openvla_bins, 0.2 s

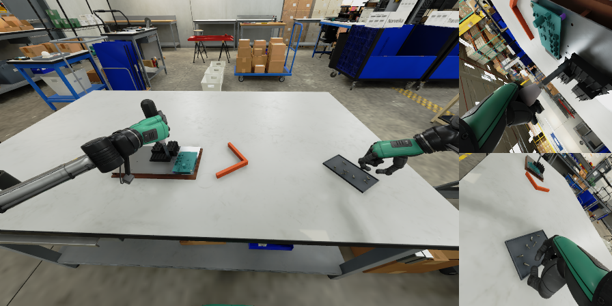R 483 64 521, 3 74 67, -89 -29 36, 4, tips 18 33 106, 18 61 108, 7 44 74, -10 40 66, -21 39 59. L -254 -103 530, -37 -54 76, -92 14 -36, 0, tips 16 -62 116, 22 -47 118, 4 -32 116, -10 -37 74, -23 -36 71. Base. Head 2 29. Camera 434, -1 -73 -69

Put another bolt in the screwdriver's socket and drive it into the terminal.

128 128 128 128 128 128 11 128 128 128 128 128 128 128 128 128 128 128 128 128 128 128 128 128 128 128 128 128 1 128 128 128 128 128 128 128 128 128 128 128 128 128 128 128 128 128 128 128 128
